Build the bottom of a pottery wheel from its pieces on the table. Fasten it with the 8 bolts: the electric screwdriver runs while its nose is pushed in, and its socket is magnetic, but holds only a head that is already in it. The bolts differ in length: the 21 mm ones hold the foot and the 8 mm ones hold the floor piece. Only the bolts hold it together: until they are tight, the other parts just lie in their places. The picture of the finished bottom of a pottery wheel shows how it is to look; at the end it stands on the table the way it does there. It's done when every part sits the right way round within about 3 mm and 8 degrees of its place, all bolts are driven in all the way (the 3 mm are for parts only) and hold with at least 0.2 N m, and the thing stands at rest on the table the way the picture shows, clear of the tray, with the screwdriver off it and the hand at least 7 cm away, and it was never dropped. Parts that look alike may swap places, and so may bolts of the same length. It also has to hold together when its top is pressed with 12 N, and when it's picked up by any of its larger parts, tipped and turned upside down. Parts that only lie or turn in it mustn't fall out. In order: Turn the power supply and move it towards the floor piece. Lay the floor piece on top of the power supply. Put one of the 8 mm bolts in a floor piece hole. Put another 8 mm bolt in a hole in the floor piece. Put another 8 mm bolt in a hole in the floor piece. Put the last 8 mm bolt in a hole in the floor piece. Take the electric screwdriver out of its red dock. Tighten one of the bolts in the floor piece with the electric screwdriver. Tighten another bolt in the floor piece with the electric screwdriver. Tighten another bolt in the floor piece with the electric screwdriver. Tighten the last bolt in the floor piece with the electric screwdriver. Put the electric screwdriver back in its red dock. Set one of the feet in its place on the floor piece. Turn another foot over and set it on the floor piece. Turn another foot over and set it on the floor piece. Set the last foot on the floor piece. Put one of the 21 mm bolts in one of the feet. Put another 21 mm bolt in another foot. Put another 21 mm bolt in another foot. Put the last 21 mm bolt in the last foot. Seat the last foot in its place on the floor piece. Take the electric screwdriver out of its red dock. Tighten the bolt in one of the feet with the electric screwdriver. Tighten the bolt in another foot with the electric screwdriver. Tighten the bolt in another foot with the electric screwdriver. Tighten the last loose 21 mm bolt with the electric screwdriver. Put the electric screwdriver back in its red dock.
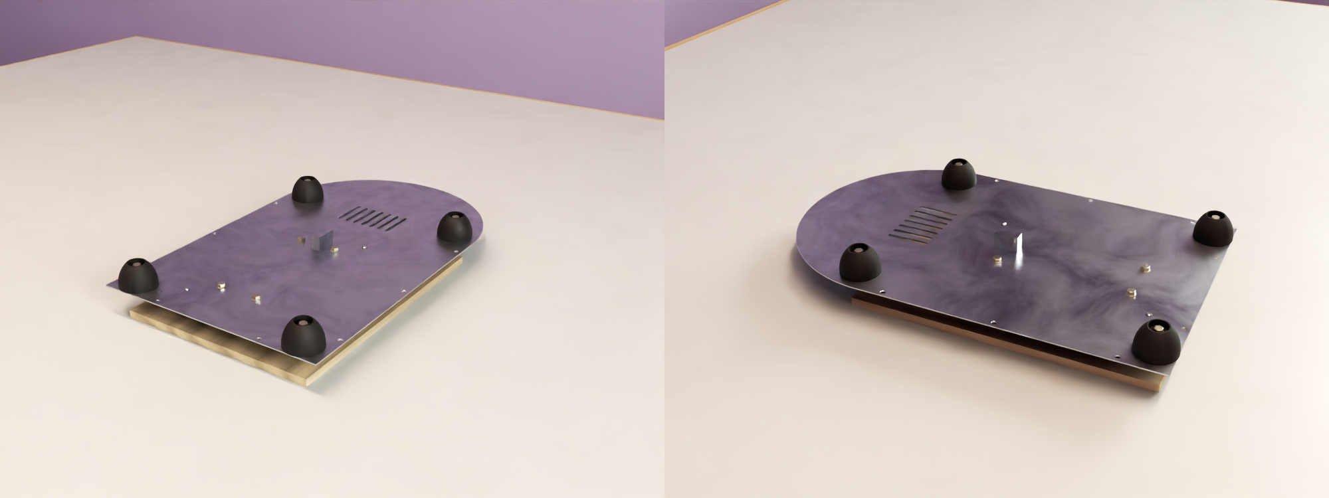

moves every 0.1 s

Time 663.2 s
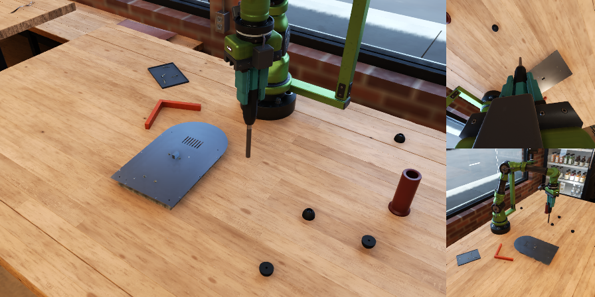C539 R520615428500600500411500454028e532554505

R553492493
R553492493
R554493493
R554494493
R554494493
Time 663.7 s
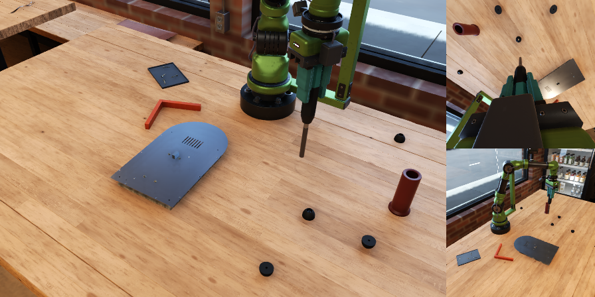C539 R549612424500600500411500454028e536554502

R553495493
R553497493
R553498493
R554499493
R554501493
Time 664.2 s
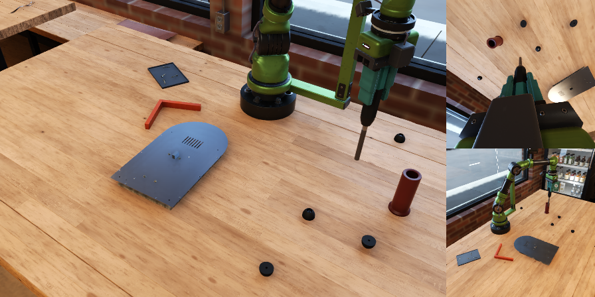C539 R578611420500600500411500454028e543558492

R552503493
R552504492
R551505493
R541512495e520519480
R528520496
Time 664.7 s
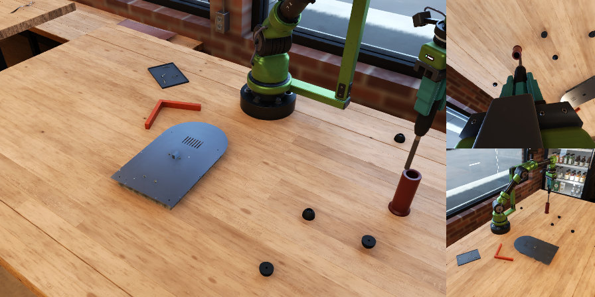C539 R601614417499600500411500454028e556568479

R514528497
R505533500
R499536500
R498538500
R499537500
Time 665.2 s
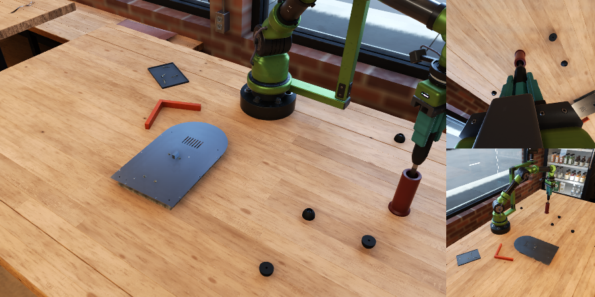C539 R604634416500600500411500454028e555570477

R500532501
R500522501
R500512500
R500506500
R500503500
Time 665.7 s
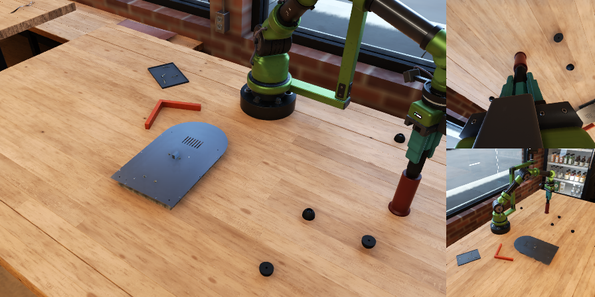C539 R605644417500600500411500454028e555571475

R499501500
hold
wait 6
R499501500501500501518
hold
R499501501500500501500
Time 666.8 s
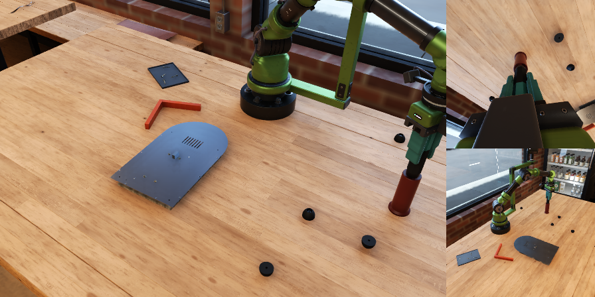C539 R605644417500600500411501454033e555572475

hold
hold
hold
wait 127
R500495500
R500485500
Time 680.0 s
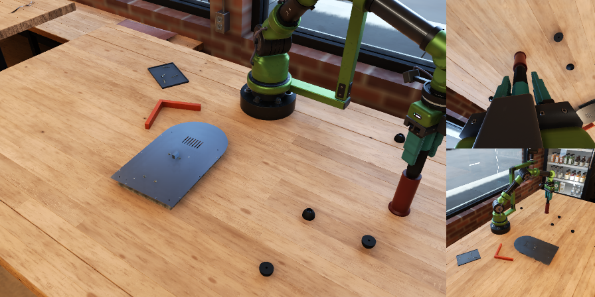C539 R604644417500600500411500454046e555571475

R500471500
R500459501
R498452501
R493450501500501500500
R483454501500504500503
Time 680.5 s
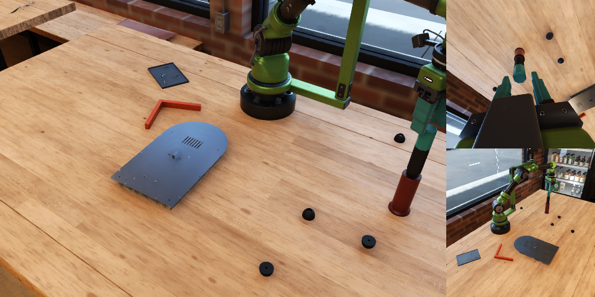C539 R603622417500600500411500454046e555568479

R470463502500508500500
R457473502500511500500
R450482502501513500500
R450494501501514500503
R454513499500515500495
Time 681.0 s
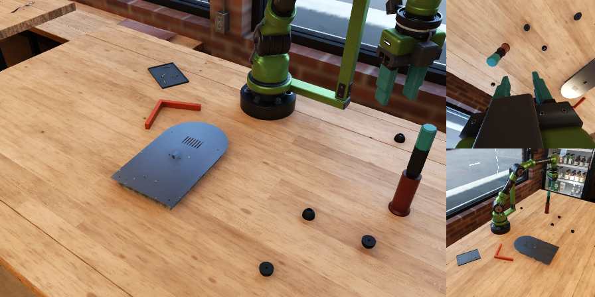C539 R581609418501600500404501473049e546561487

R460530496500515501500
R468540495501515501500
R473545494500514500500e488501497
R477547494500512500500
R480549493500512500500
